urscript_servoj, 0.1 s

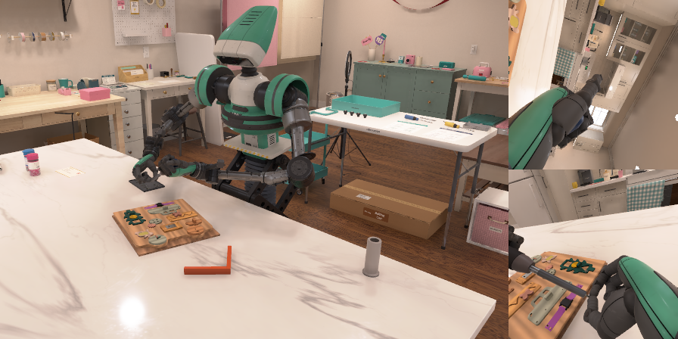R joints 16 55 -34 119 39 -27 70, 488 -102 79, 13 76 -64, 99 -10 9, 0, tips 18 39 106, 20 51 107, 6 44 65, -10 42 58, -21 41 53. L joints 35 36 -65 109 97 51 78, 520 28 246, 42 -50 75, -90 -21 37, 0, tips 66 -95 79, 21 -39 77, 5 -38 76, -11 -34 72, -29 -43 74. Torso joints 229. Base. Camera 1405 1267 713, -70 -63 -34, -68 74 2
servoj([0.2857, 0.9602, -0.5910, 2.0686, 0.6835, -0.4663, 1.2193]) # right
rq_move(255) # right
set_thumb([0.018, 0.039, 0.106]) # right
set_index([0.020, 0.051, 0.107]) # right
set_middle([0.006, 0.044, 0.065]) # right
set_ring([-0.010, 0.042, 0.058]) # right
set_little([-0.021, 0.041, 0.053]) # right
servoj([0.6037, 0.6317, -1.1373, 1.9028, 1.6906, 0.8831, 1.3537]) # left
rq_move(255) # left
set_thumb([0.066, -0.095, 0.079]) # left
set_index([0.021, -0.039, 0.077]) # left
set_middle([0.005, -0.038, 0.076]) # left
set_ring([-0.011, -0.034, 0.072]) # left
set_little([-0.029, -0.043, 0.074]) # left
set_torso([0.229])
set_base([0.000, 0.000, 0.0000])

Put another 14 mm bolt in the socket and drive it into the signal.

servoj([0.2849, 0.9597, -0.5906, 2.0689, 0.6823, -0.4662, 1.2198]) # right
set_thumb([0.018, 0.042, 0.105]) # right
set_index([0.020, 0.049, 0.106]) # right
set_ring([-0.010, 0.041, 0.058]) # right
set_little([-0.021, 0.040, 0.054]) # right
servoj([0.6207, 0.6402, -1.1566, 1.8768, 1.5960, 0.8843, 1.4448]) # left
set_thumb([0.064, -0.095, 0.080]) # left
set_index([0.021, -0.040, 0.071]) # left
set_middle([0.005, -0.041, 0.071]) # left
set_ring([-0.011, -0.036, 0.067]) # left
set_little([-0.029, -0.043, 0.072]) # left
